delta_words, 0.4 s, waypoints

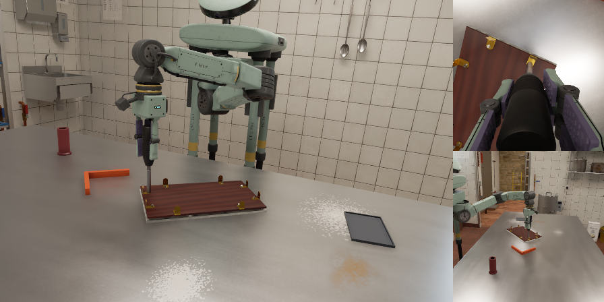R -184 267 841, 2 100 -3, -67 4 74, 34. Base. Camera 403, 2 29 96, 100 -8 0

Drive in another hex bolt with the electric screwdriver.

R left 48 down 8 away 30 tipnear 14 tipright 24 close 33 B500500500
